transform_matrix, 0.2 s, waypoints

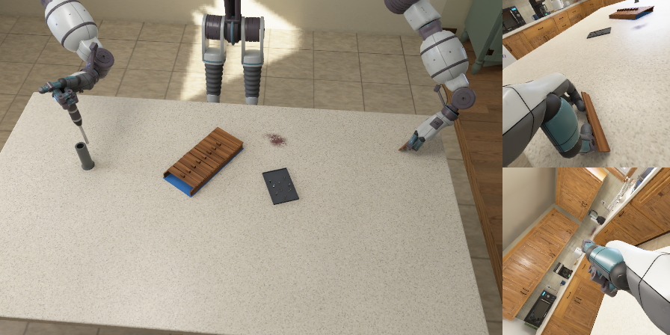R 698 -428 354, 92 40 0, 40 -92 0, 0, tips 71 123 96, 33 57 70, 7 45 70. L 433 762 6, -14 -17 -97, -77 64 0, 17, tips 24 -32 133, 26 -84 135, 9 -55 93. Base. Camera 1721 210 1376, -63 -4 -77, -8 100 1
right matrix: -0.001 0.399 0.917 0.698 0.001 -0.917 0.399 -0.428 1.000 0.001 0.000 0.354; gripper: 0.000; thumb: 0.071 0.123 0.096; index: 0.033 0.057 0.070; middle: 0.007 0.045 0.070
left matrix: -0.624 -0.769 -0.139 0.433 -0.749 0.640 -0.173 0.762 0.222 -0.004 -0.975 0.006; gripper: 0.017; thumb: 0.024 -0.032 0.133; index: 0.026 -0.084 0.135; middle: 0.009 -0.055 0.093
base: 0.000 0.000 0.000

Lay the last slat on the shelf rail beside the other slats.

right matrix: 0.005 0.399 0.917 0.698 0.004 -0.917 0.399 -0.428 1.000 0.002 -0.007 0.354; index: 0.033 0.059 0.069; middle: 0.008 0.048 0.068
left matrix: -0.625 -0.768 -0.138 0.427 -0.748 0.640 -0.176 0.756 0.223 -0.007 -0.975 0.010; middle: 0.008 -0.055 0.093
